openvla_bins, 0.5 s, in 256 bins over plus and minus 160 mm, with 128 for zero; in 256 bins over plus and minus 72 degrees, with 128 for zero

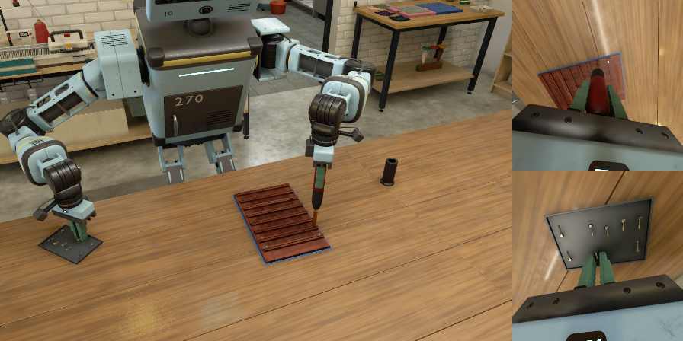R -498 183 1184, -1 82 57, -92 -23 32, 9. L 171 24 1122, -1 82 57, -15 56 -81, 30. Base. Camera 1604, 1 -82 -57

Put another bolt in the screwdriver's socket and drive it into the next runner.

128 129 129 128 128 128 0 128 128 128 128 128 128 1 128 128 128
